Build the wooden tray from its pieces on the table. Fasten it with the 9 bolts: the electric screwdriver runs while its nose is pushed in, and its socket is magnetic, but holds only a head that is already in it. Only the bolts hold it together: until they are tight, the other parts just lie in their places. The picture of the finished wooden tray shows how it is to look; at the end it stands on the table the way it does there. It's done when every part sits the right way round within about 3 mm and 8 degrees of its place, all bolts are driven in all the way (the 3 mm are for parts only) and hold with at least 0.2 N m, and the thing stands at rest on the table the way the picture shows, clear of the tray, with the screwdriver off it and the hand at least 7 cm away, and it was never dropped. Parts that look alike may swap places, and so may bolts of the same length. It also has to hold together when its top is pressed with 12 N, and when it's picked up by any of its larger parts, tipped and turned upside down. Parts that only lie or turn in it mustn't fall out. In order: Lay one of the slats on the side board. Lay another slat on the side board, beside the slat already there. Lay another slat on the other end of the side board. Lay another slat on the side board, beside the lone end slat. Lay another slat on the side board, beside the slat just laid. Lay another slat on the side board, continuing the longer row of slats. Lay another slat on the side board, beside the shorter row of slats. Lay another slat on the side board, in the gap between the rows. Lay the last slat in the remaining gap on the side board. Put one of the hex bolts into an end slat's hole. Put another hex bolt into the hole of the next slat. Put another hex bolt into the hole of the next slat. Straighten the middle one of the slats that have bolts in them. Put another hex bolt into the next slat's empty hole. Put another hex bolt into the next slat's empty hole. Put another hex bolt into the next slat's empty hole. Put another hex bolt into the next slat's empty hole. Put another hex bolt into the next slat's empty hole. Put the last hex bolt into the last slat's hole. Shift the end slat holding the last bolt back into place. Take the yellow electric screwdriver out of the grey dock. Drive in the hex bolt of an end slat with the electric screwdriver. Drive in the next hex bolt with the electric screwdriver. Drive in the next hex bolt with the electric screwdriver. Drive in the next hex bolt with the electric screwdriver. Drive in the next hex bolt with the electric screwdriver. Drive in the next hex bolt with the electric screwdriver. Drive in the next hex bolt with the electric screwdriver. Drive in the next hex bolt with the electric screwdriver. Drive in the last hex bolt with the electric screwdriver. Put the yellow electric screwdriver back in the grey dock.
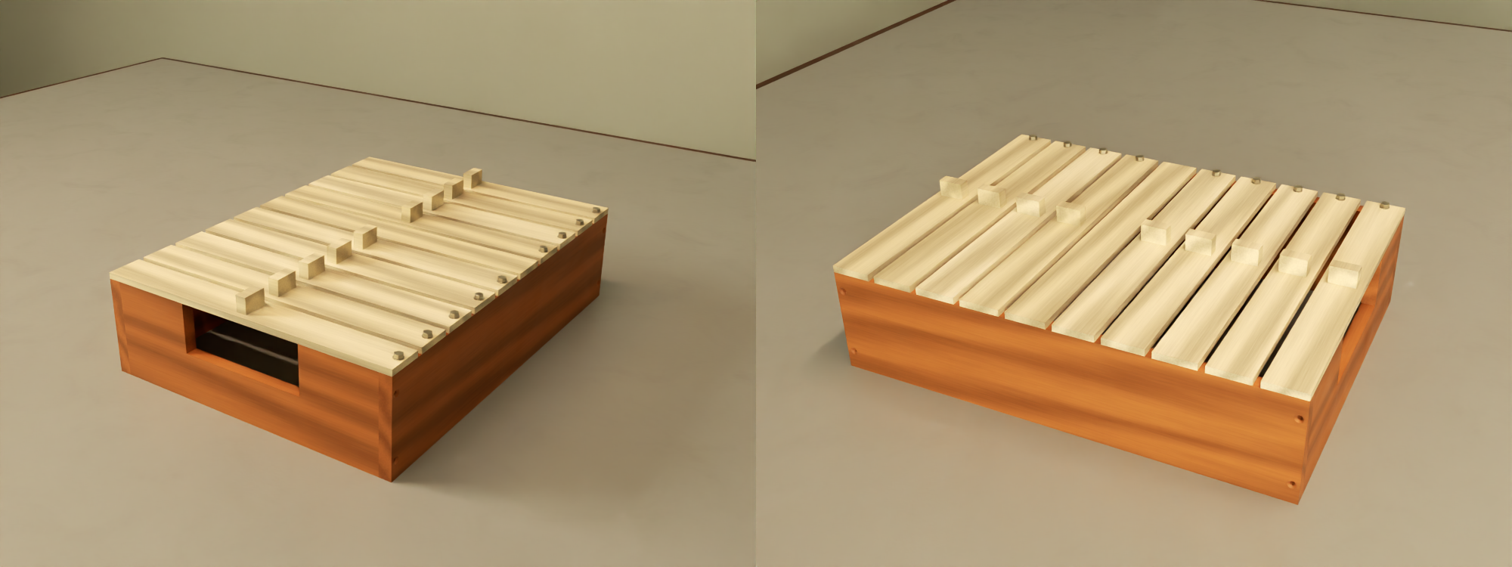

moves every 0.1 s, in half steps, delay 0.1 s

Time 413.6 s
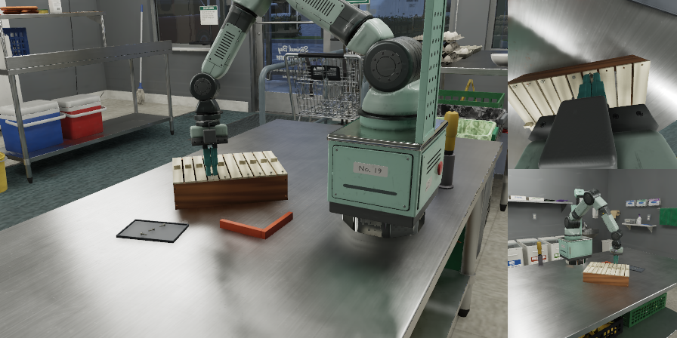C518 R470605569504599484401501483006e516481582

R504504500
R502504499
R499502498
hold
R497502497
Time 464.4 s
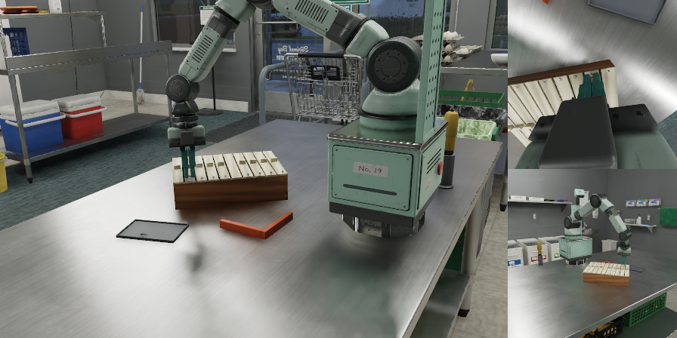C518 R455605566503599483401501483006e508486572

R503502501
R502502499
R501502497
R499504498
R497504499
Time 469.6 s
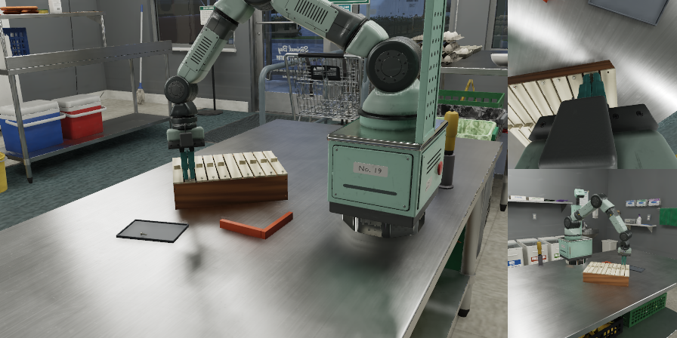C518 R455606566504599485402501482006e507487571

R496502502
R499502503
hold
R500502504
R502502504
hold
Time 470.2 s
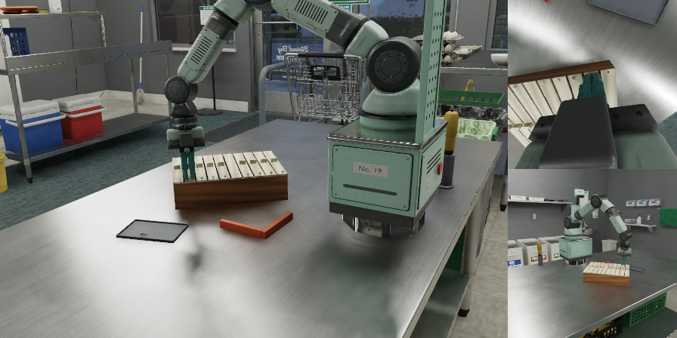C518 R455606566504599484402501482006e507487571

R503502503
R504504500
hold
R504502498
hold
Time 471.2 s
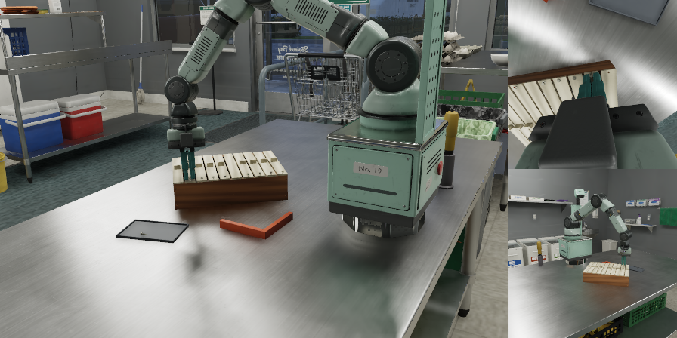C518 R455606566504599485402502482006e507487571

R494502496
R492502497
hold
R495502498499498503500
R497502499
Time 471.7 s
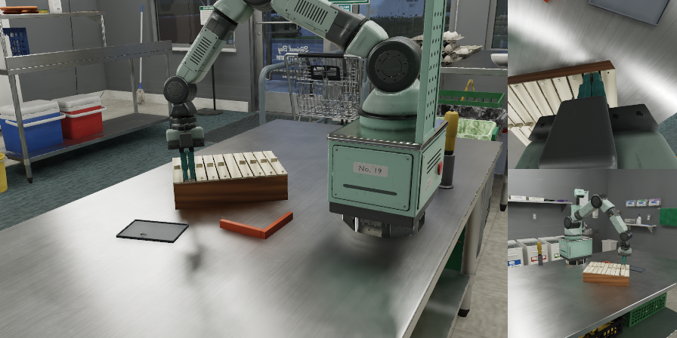C518 R455606566505599485402502481006e507487571

R500502500501496502500
R501502502
R503502501
hold
R501502502
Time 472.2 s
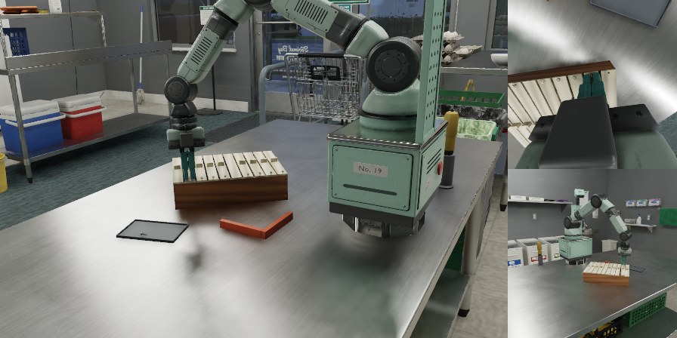C518 R455606566504599485402501480006e507487571

hold
hold
hold
R500502504
R500504506
R503502507
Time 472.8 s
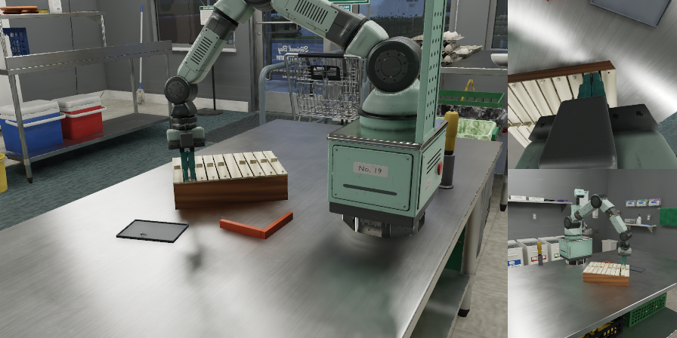C518 R455606566505599485402501480006e507487571

hold
R502502510
R501502508
R502502504
R500504500
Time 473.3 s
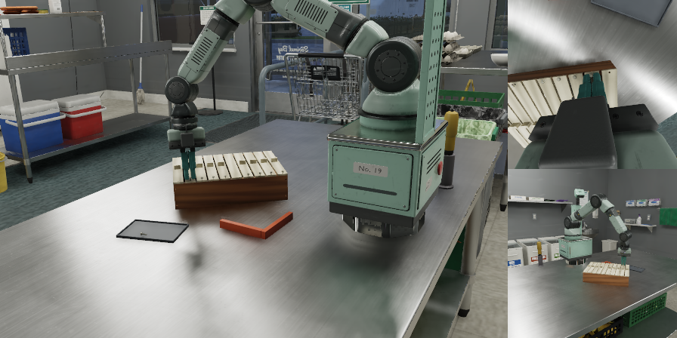C518 R456606566505599484402501480006e507487572

hold
hold
hold
hold
hold
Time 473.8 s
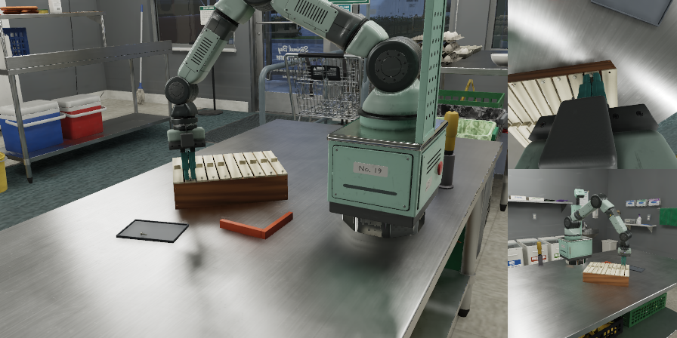C518 R456607566505599485402501480006e507487571

hold
hold
R503502501
R503502503
R505502502
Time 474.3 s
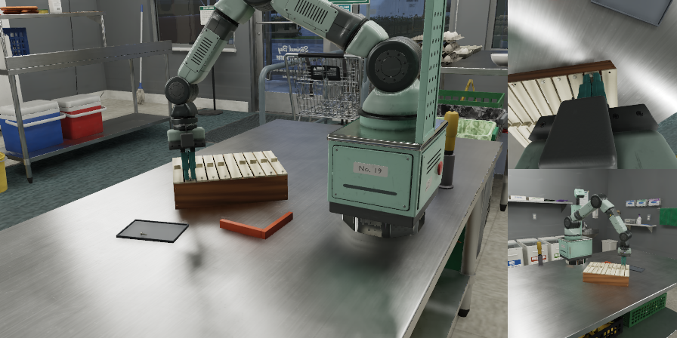C518 R456607566504599485402501480006e507487572

R507502501
R510504502
R500500500500500500500
hold
hold
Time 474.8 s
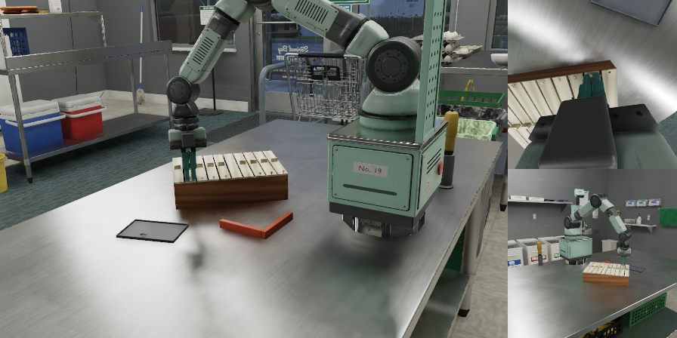C518 R456607566503599485402500480006e507487572

hold
hold
hold
hold
hold
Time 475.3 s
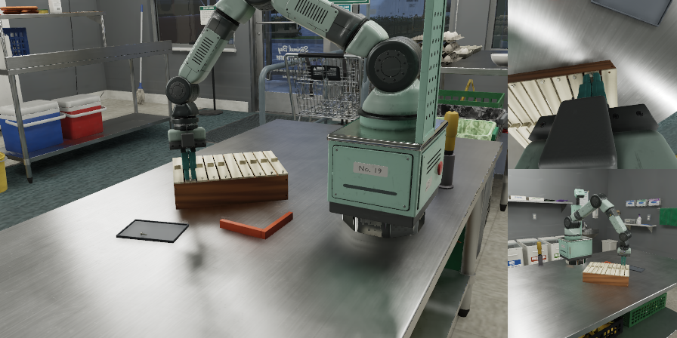C518 R456606566504599485402501480006e507487572

hold
hold
hold
hold
hold
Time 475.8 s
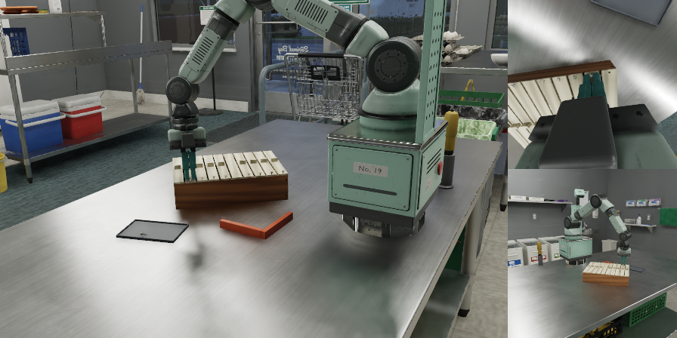C518 R456606566504599485402501480006e507487572

hold
hold
hold
hold
hold
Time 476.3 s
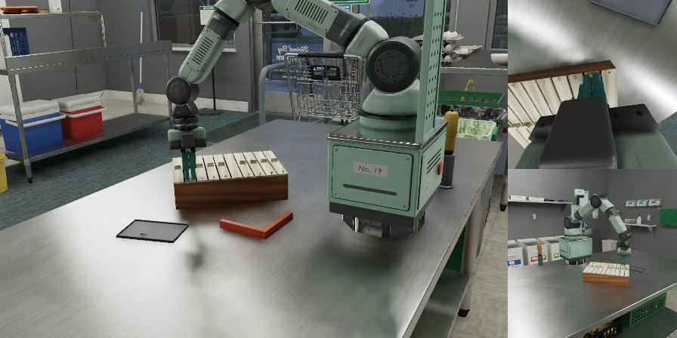C518 R456606566504599485402501480006e507487572

hold
hold
hold
hold
hold
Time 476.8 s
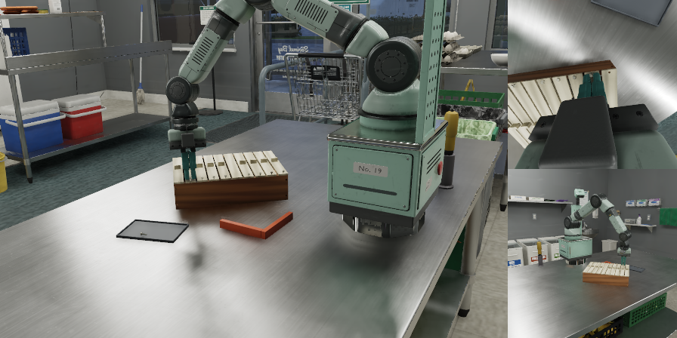C518 R456606566504599485402501480006e507487572

hold
hold
hold
hold
hold
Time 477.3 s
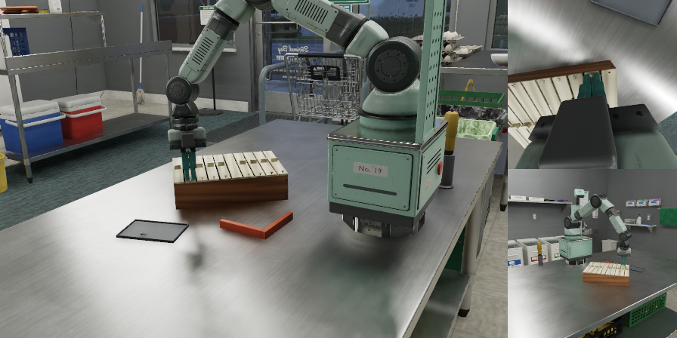C518 R456606566504599485402501480006e507487572

hold
hold
hold
hold
hold
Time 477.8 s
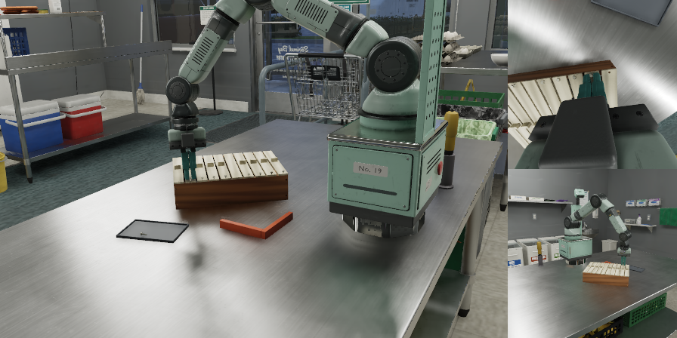C518 R456606566504599485402501480006e507487572

R498500501500500500515
R498500501500500500507
hold
hold
hold
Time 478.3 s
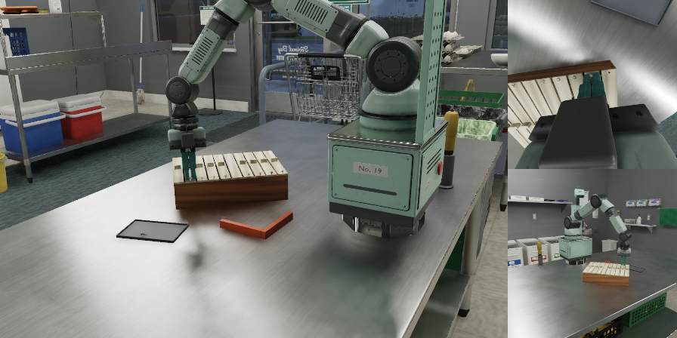C518 R456606566504599485402501480008e507487572

hold
R500498500500500500511
R501480497500504500500
R500456496500510500500
R490444480503528501500
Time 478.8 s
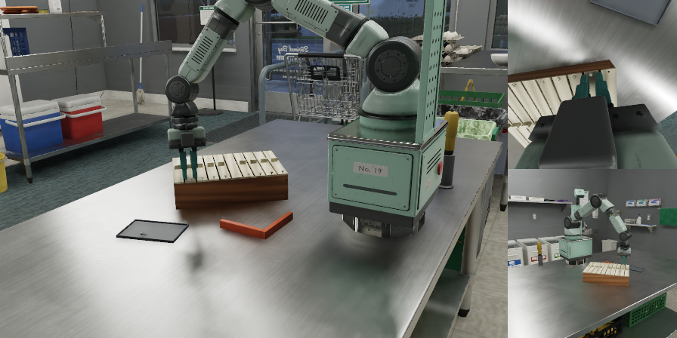C518 R456605566504599485402501481023e508486572

R476446462507544501500
R465462443508556499500
R462484435508562499500
R462498429508566499500
R465500430507566497500
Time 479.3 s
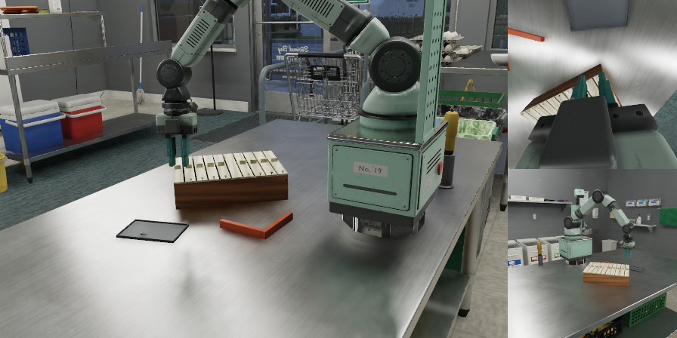C518 R449594556499599490402501521024e508478557

R469502431507566497500
R472502434507568497500
R477506434507568495500
R481512434504566494500
R482524432504566494500e485544422
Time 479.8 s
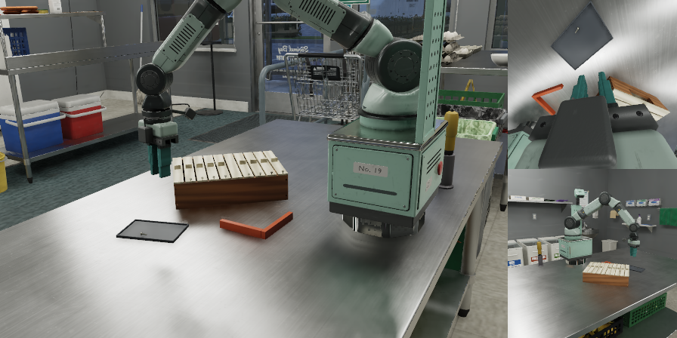C518 R441595536499600499437500577024e503484532

R482536440504566494500
R486552445503564492500
R491564458501564493500
R495572472501556493500
R496572484500546496500
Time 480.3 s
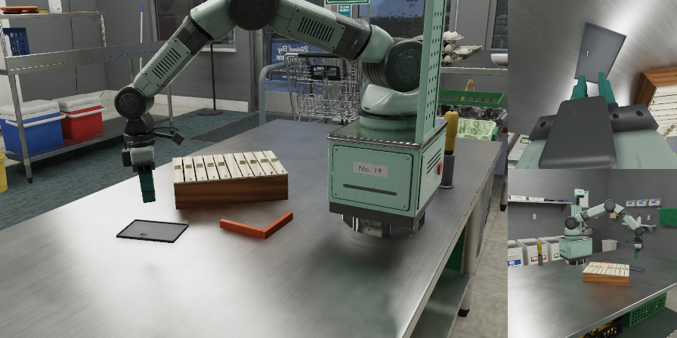C518 R437606523505600501485500599024e499497520

R499566492501530497500
R500554496500516500500
R499532498
R500512500
hold
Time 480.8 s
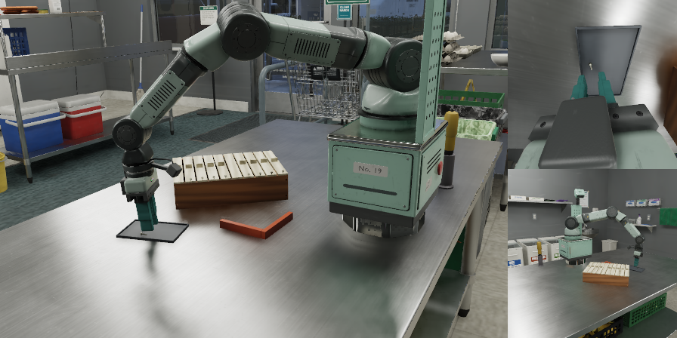C518 R437621520507600500509499600024e496510517

hold
hold
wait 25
R500500500500500500488
R496504502
R494506502500498500500
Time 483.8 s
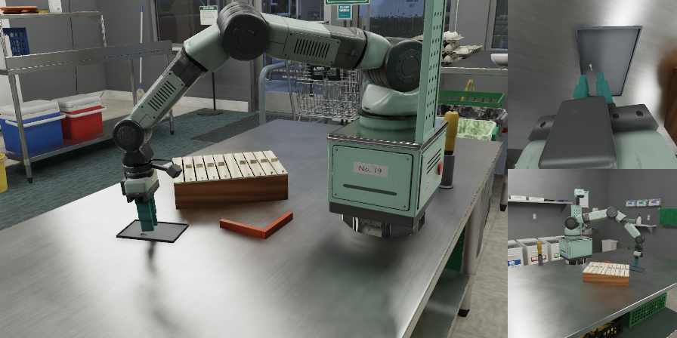C518 R437621520507600500509499600013e496510518

R495508504
R494508502
R494510500
R496508500
R496508500
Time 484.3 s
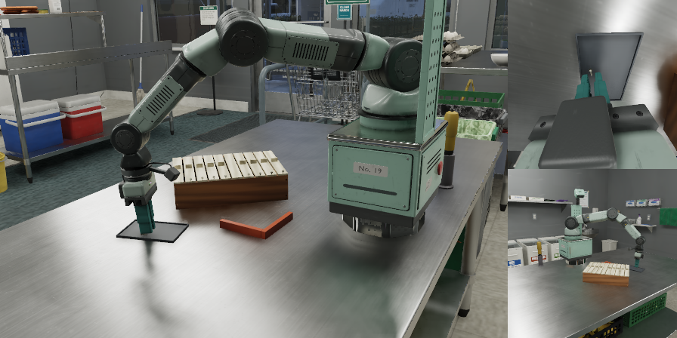C518 R435623521507600500508499600012e495513518

R496510500
R496510500
R494508500
R496506500
R496508502
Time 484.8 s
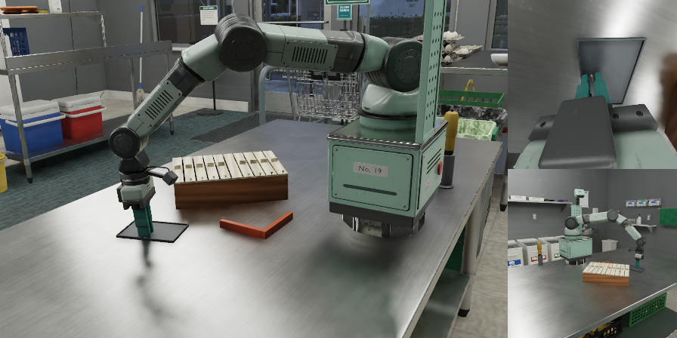C518 R434625521507600500508499600012e494516519

R500500500
R498500501
hold
hold
R500500500
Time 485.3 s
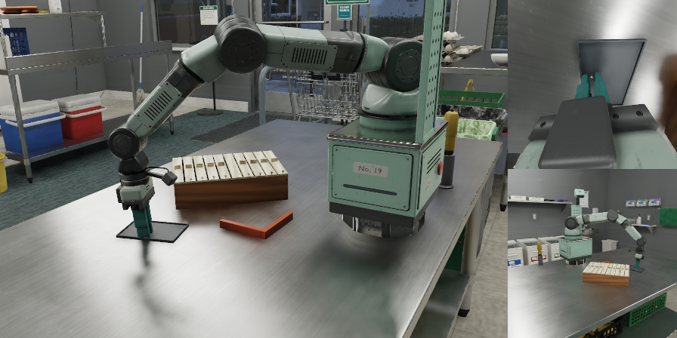C518 R434625521507600500508499600012e494516519

hold
R500500500500500500488
hold
hold
R498500501
hold
R500500500
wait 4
